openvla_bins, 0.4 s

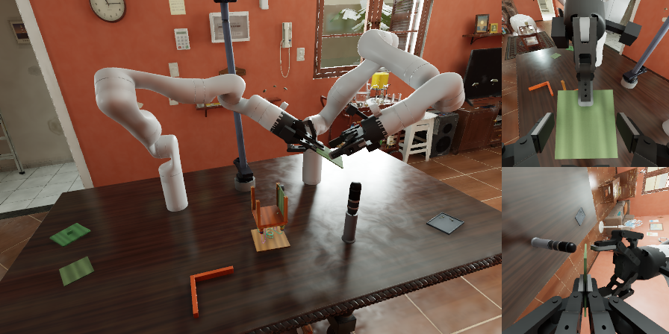R 201 -63 829, 85 53 4, 48 -72 -50, 2. L 250 -55 818, -79 43 44, 25 -43 87, 85. Camera 665, -5 -90 -43

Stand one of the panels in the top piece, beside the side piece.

127 128 128 130 129 130 0 157 114 129 103 142 108 255
